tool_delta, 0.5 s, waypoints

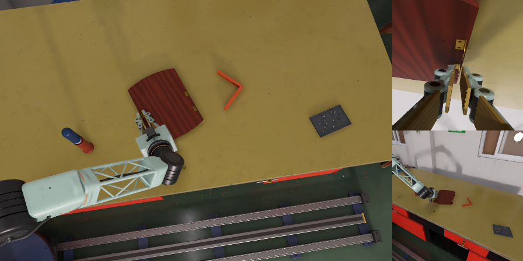R -226 1192 430, -38 57 73, -89 0 -46, 11. Base. Camera 1235, -1 95 30, 100 1 0

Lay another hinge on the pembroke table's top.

R484499474500506497500 B500500500
